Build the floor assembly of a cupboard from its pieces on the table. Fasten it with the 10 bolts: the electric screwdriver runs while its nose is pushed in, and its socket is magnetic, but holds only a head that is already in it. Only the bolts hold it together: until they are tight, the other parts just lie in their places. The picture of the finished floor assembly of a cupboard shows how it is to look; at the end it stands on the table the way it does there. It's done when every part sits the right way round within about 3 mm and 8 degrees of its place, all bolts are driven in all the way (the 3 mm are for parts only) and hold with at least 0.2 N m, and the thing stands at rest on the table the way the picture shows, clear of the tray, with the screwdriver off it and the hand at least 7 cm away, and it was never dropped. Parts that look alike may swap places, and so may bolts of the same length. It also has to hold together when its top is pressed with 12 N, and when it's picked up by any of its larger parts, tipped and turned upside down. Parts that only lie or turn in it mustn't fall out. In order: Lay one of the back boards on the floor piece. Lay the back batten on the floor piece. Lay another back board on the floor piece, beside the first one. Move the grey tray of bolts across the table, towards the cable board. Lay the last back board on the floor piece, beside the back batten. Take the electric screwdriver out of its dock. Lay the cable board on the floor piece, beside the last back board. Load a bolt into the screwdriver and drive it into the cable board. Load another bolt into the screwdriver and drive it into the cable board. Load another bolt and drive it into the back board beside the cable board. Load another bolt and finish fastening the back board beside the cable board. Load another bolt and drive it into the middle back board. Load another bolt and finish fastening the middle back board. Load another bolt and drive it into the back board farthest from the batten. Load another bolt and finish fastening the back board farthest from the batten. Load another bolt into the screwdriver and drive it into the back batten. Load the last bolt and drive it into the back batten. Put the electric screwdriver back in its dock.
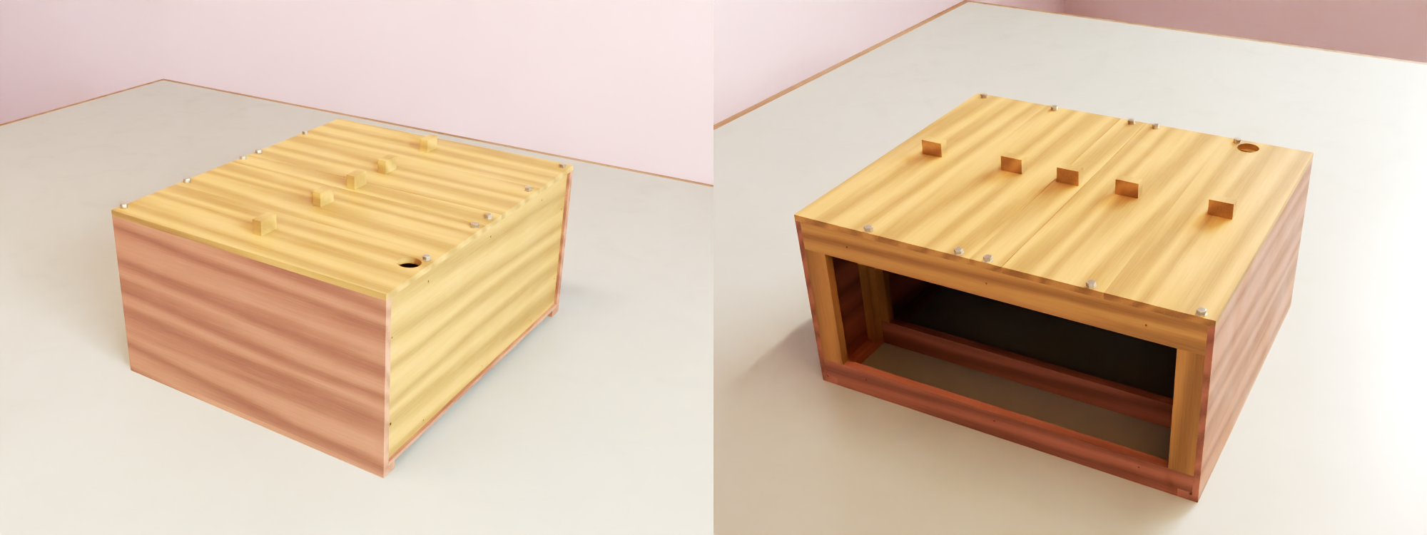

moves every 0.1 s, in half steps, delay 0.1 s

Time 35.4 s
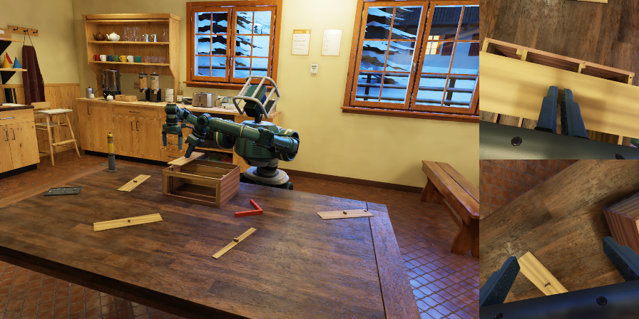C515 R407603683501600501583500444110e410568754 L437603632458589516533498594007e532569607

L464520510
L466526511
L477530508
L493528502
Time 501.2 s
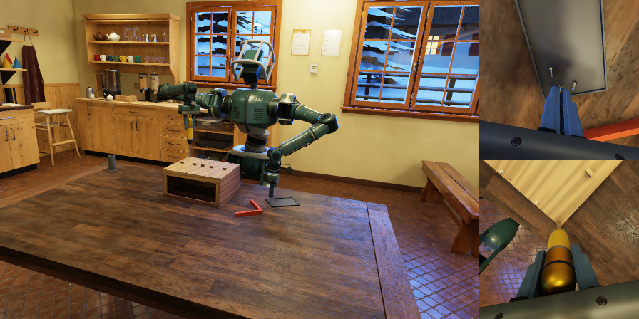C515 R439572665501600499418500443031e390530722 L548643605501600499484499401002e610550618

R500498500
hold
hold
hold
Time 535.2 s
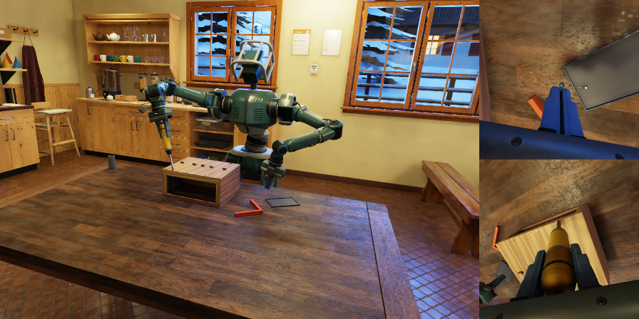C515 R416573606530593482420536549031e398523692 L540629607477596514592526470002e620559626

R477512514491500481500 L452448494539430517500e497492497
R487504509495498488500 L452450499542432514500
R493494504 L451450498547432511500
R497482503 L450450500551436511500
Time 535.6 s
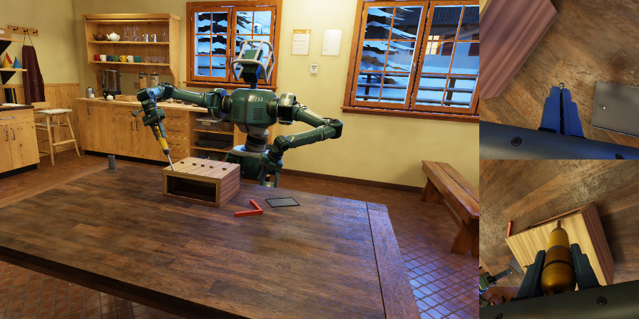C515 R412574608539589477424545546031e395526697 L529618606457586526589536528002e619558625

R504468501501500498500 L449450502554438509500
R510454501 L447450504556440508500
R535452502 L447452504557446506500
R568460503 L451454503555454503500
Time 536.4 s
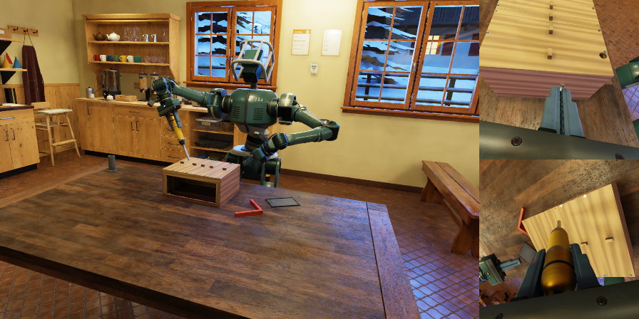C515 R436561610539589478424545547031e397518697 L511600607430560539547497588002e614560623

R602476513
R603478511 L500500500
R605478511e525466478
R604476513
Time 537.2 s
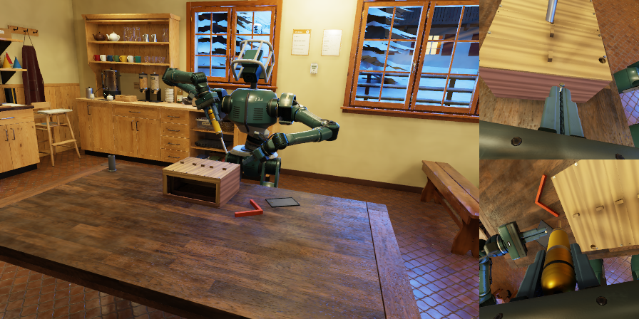C515 R481552616539589478424545547031e410505686 L511600607430560540547496588002e614560622

R576492503e541472472
R544506498498500499500
R520512497
R504508499
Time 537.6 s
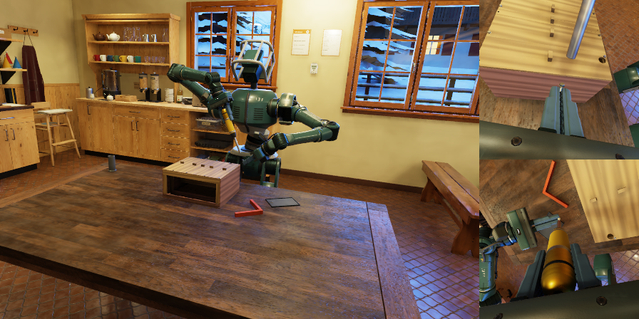C515 R492552616539589477424545547031e416501681 L511600607430560540547496588002e614560622

hold
hold
hold
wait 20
R505506497
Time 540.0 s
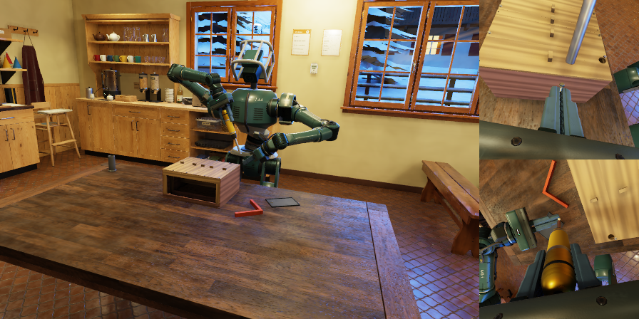C515 R492553616539589477424545547031e416501681 L511600607430560540547496588002e614560622

R510518495
R512526493
R512526495
R507518496
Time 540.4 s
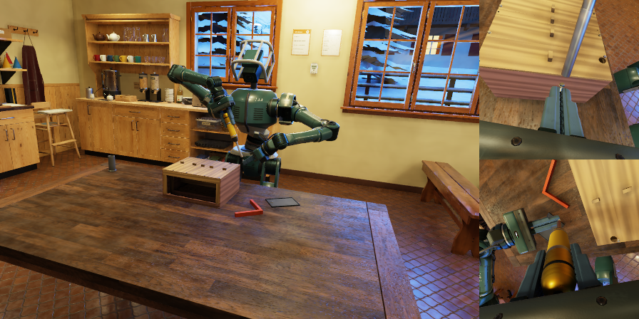C515 R494558614539589477424545547031e417502679 L511600607430560540547496588002e614560622

R503512497 L500498500
R501506496493486502500 Le501492498
R501502498486468506500
R498500499480458511500
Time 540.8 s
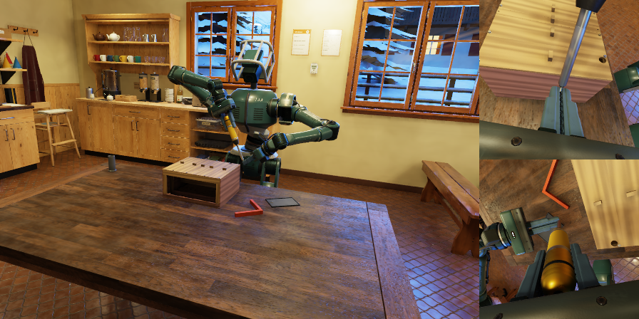C515 R495559614540589478418545536031e417504677 L511600607430560540547496588002e614559622

R498500499478454510500
R498500499478454510500
R500500500478454510500
R500500500478454512500
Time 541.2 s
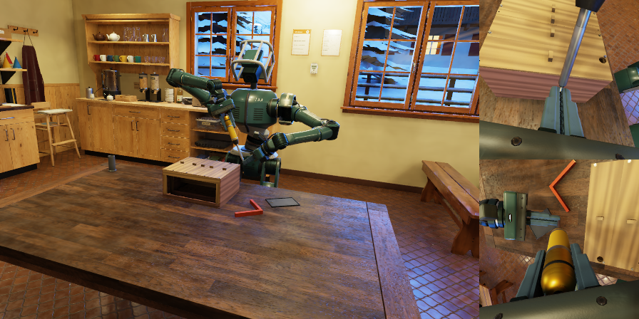C515 R495559615540589478409541499031e415508676 L511600607430560540547496588002e614559622

R500500500478454512500
R501502498480456511500
R499502498480456511500e499508498
R500500500478454510500
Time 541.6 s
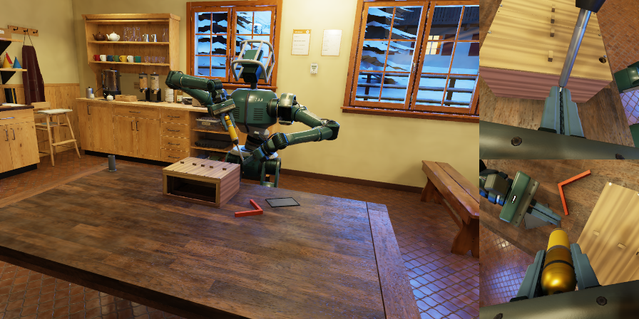C515 R495560616540589478412531463031e415511675 L511600607430560540547496588002e614559622

R500500500478454510500
R500498500485468508500
hold
R500498500498498501500
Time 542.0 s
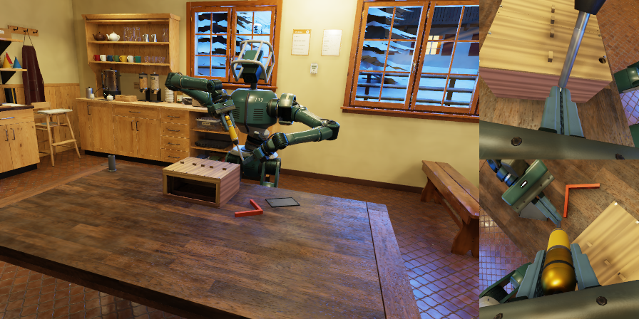C515 R495560616541589478422521441031e414512675 L511600607430560540547496588001e614559622

R500496500
hold
hold
R498496499
hold
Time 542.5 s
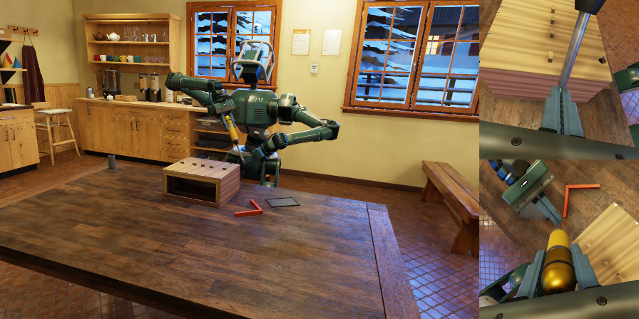C515 R495560616540589478422521441031e414512675 L511600607430560540547496588001e614559622

hold
hold
hold
hold
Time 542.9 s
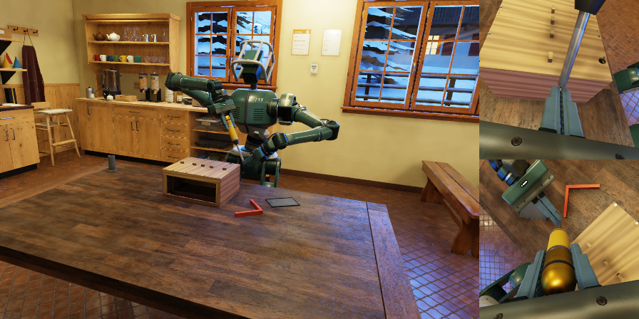C515 R495560616541589478422521441031e414512675 L511600607430560540547496588001e614559622

hold
hold
hold
hold
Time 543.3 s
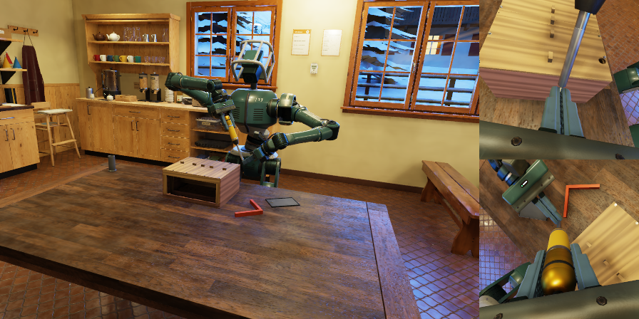C515 R495560616541589478422521441031e414512675 L511600607430560540547496588001e614559622

hold
hold
L502502501500500500515
L500502500500500500509
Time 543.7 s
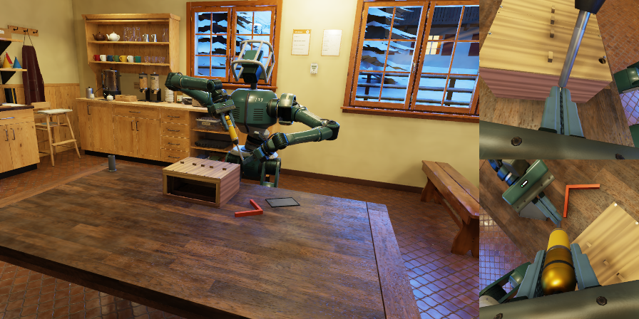C515 R495560616541589478422521441031e414512675 L511600607430560540547496588001e614559622

hold
hold
hold
hold
hold
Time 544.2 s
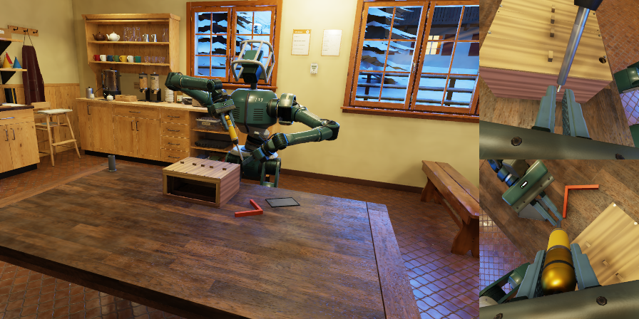C515 R495560616540589478422520441031e414512675 L511600607430560540547496588010e614559622

R499494502
R495488503
R493480504
R489478509 L502500501
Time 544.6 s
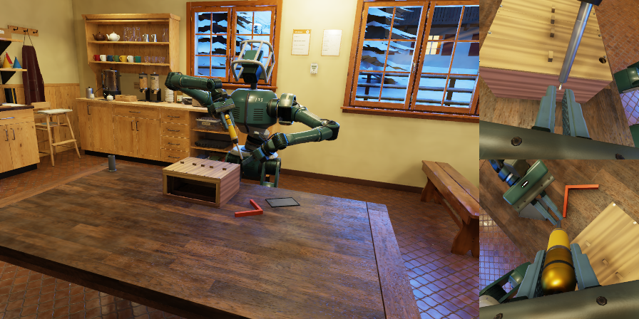C515 R494558617540589478422521441031e413512676 L511600607430560540547496588010e614559622

R484484520503500505500 L505500497
R479492531505500510500 L509500496502498499500
R473498544508500515500 L514506496510488488500
R468500555510500517500 L518514497521476477500
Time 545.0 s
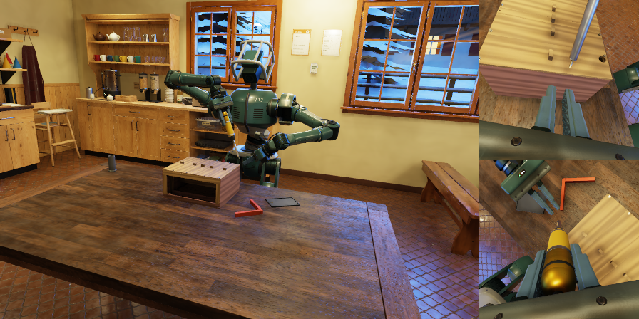C515 R490556623534592481421517441031e412509680 L513601606431561539544492590010e615559623

R463502562510500517500 L521522498531462465500
R461502564511500520500e489480532 L526528497537452459500
R461504564511500520500 L528530496540446455500
R464502560511500520500 L530530496540442455500
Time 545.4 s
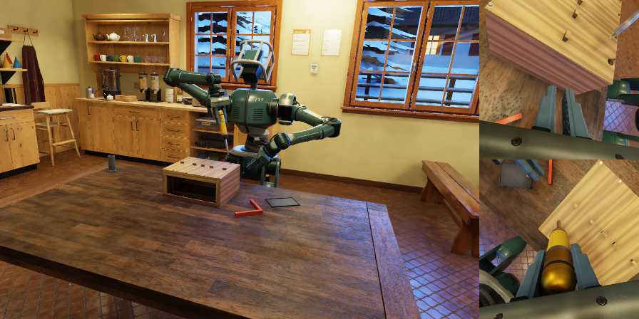C515 R482557636520597488419510442031e409506686 L517606605437570534506461592010e616555623

R464504560511500520500 L530532498538440455500
R464504558511500520500 L528532498535438456500
R468508555511500520500 L528532498534434456500e499476496
R472510548510500517500e499488516 L530534496531432457500
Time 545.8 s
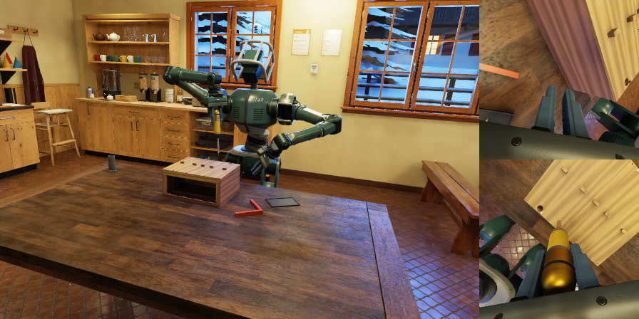C515 R475559648506600496418503443031e407504691 L523613603448581528452445569010e617550622

R483516530507500510500 L530532496528430460500
R492518514 L530532496526430462504
R497514503 L532534497524428461500
L530532496521426462500
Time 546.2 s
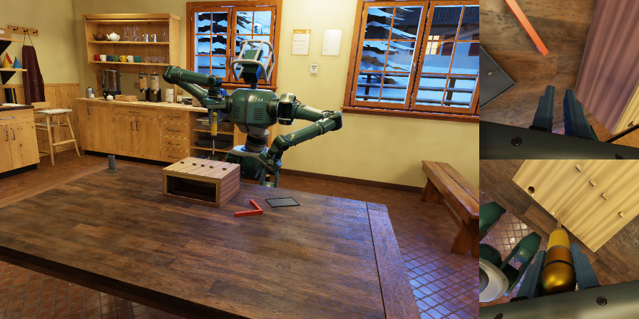C515 R472563653501600499418501443031e407504692 L530621602460589520413456523014e616547622

L530532496518424466497
R502498501 L530532496516422467500
L530530496513422468500
L530528496511422470500
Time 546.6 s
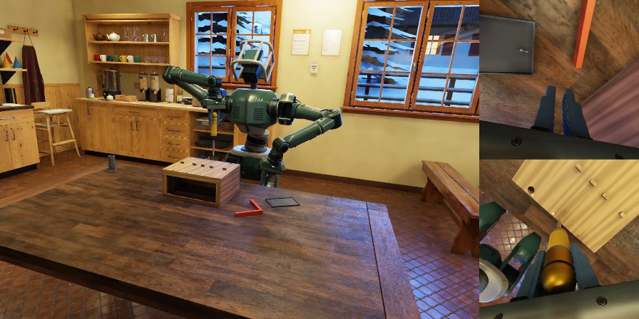C515 R473563652501600499418501443031e407504692 L537628600473596513408479466011e615545621

L532530497506420471500
L532532497504418472500e488492492
L532530497501418475500
L531528494498420477500
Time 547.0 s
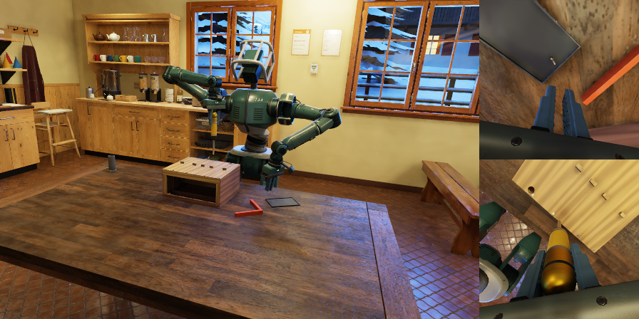C515 R473563652501600499418501443031e407504692 L545635600488599504441496419011e613544620

L528530498498424479500
L521530498497434482500
L515530498495456488500
L507528498497476495500
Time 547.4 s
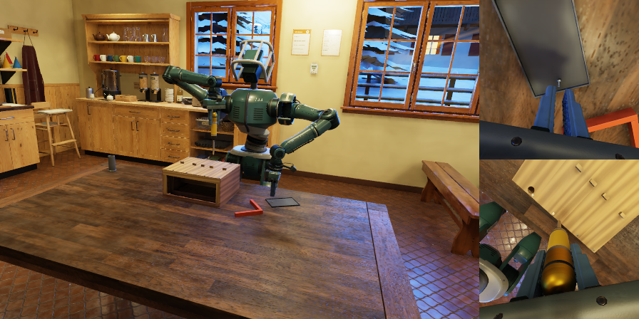C515 R473563652501600499418501443031e407504692 L550641600500600499483499401011e610546618

L501518498
L500506500500498500500
L500500500
R500498500499500502500
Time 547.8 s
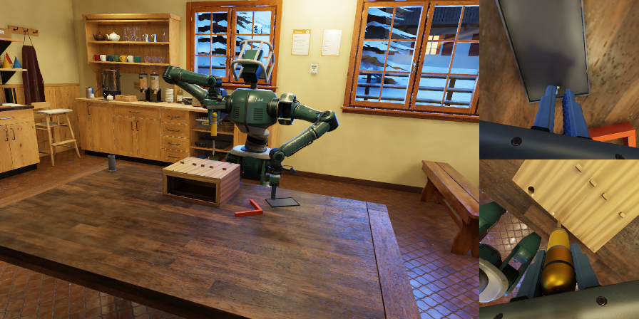C515 R473563652501600499418501443031e407504692 L550643600501600499487499401011e610548618

hold
hold
hold
hold
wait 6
